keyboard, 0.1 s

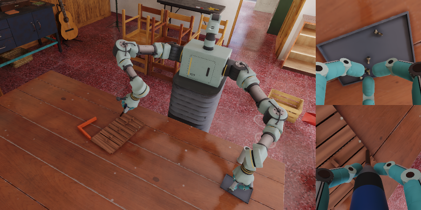R -133 883 1009, -39 88 28, 24 -20 95, 21, tips 0 -19 146, 16 9 146, -17 7 146. L 477 966 554, 0 100 0, 91 0 -41, 14, tips 0 15 132, 13 -8 133, -12 -7 132. Base. Camera 997, 5 64 77, 100 -8 0

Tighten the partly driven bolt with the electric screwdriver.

R> d1 r2 x15 middle -1 1 1
